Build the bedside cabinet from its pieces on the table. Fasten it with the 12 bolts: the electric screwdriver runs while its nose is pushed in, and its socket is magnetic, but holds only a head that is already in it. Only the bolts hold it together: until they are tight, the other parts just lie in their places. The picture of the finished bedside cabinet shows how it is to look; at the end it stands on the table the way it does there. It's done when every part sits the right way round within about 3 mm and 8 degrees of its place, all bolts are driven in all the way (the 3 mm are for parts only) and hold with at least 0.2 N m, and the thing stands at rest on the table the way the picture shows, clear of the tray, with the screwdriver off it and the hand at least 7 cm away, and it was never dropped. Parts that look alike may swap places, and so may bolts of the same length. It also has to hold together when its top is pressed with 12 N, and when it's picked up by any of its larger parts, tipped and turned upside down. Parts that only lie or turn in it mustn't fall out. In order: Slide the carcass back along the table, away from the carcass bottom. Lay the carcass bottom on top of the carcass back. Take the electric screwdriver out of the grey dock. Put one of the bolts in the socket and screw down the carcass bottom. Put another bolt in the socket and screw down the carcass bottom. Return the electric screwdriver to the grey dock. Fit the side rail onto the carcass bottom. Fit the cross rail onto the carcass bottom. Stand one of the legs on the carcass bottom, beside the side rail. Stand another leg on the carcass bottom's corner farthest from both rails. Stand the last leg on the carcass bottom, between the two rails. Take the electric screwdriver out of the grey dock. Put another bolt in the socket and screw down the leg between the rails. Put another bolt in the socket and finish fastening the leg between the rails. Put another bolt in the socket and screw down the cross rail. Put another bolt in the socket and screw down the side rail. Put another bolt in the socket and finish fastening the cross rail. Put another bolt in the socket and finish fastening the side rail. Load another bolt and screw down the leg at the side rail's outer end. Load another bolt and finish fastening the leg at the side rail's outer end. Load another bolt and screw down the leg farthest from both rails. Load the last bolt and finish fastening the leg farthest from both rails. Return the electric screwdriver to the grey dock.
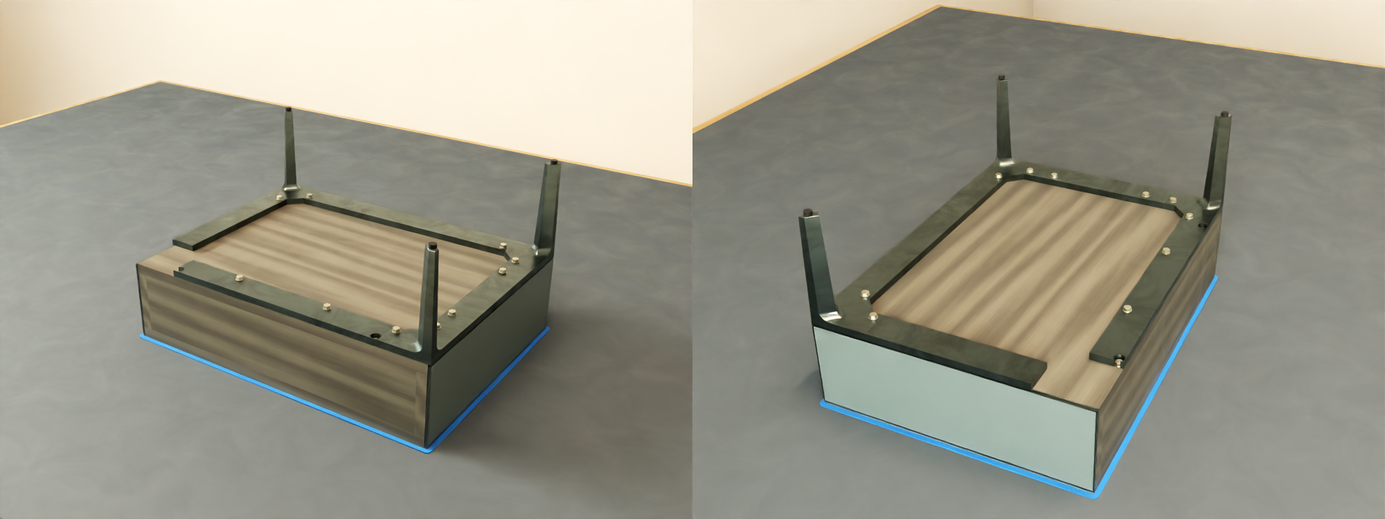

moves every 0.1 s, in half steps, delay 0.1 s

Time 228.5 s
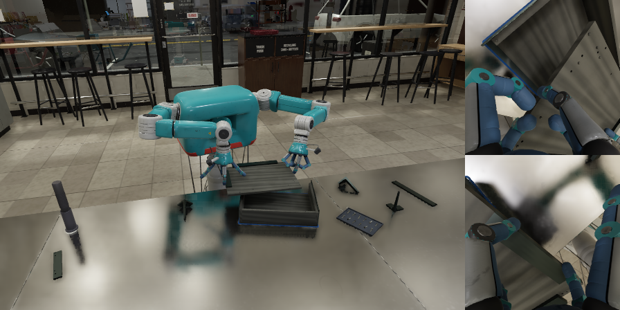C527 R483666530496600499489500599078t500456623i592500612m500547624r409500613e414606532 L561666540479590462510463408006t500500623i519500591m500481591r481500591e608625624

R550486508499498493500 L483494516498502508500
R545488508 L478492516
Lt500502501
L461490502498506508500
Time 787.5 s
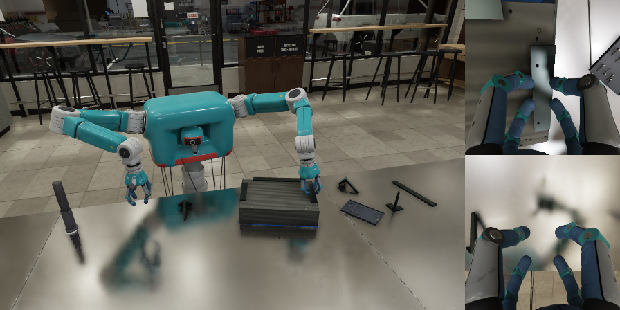C527 R406666492500600500418500557046t500471623i530500623m500530623r470500623e340592517 L577675515519598498576487564030t500521620i522500621m500478621r477500621e571601585

L503502499i488503496m497513496r519502490
Li488503496m497513495r519502490
L504502502i488503496m497513495r519502490
Li489503496m497513495r519502490
L503504504i489503496m497513495r519502490
L502504505i489503496m497513496r519502490
L500504504i489503497m497513496r519502490
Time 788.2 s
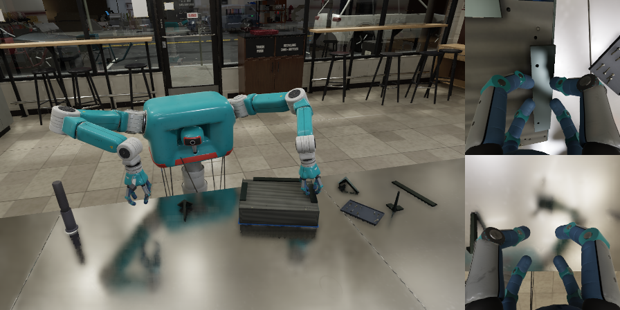C527 R406666492500600500418500557046t500471623i530500623m500530623r470500623e340592517 L577675515519598498576487564030t500521620i522500621m500478621r477500621e571601585

L498504504i489503497m497513496r519502490
L497504505i489503497m497513496r519502490
L496504503i489503497m497513496r519502490
Li489503497m497512496r519502490
L499502502i489503497m497512496r519502490
